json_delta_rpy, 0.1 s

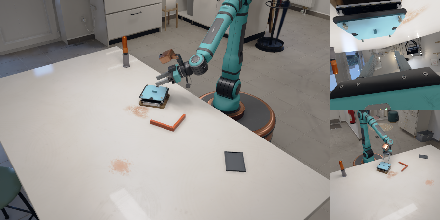R 598 236 892, 86 -28 -43, 30 95 -2, 54. Base. Camera 948 1628 1691, -22 -79 -57, -96 27 0

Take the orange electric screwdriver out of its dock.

{"arm": {"position": {"x": 5.3, "y": -21.3, "z": 7.8}, "rotation": {"roll": 0.8, "pitch": 2.3, "yaw": -0.7}}}
